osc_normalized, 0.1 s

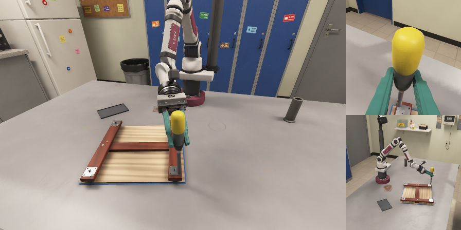R 566 77 164, 78 39 -49, 43 -90 -2, 29. Camera 867 158 434, -81 -26 -52, -29 96 -2

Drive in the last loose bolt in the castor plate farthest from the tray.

[0.000, 0.000, 0.000, 0.000, 0.000, 0.000, 1.00]
